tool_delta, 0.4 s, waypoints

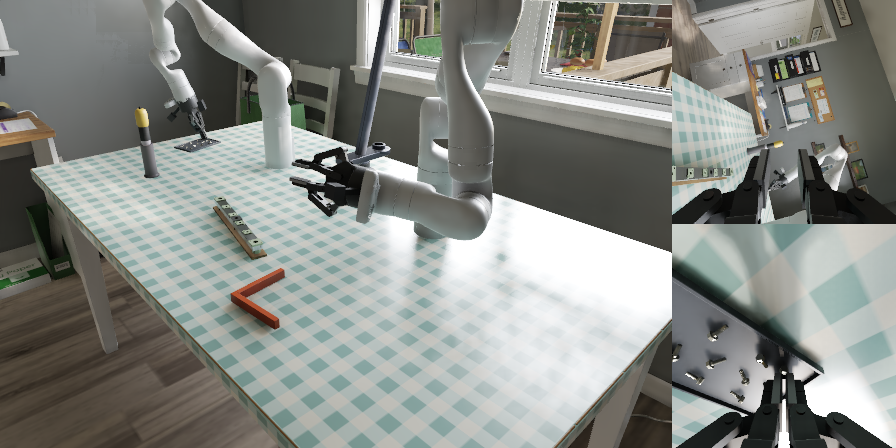R -517 549 1910, 32 95 2, -8 0 100, 2. L -62 335 894, -91 -9 41, 17 -97 17, 23. Camera 1339, 0 44 90, 100 1 0

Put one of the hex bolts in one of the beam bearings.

R497498492500500499498 L493500512502498494495
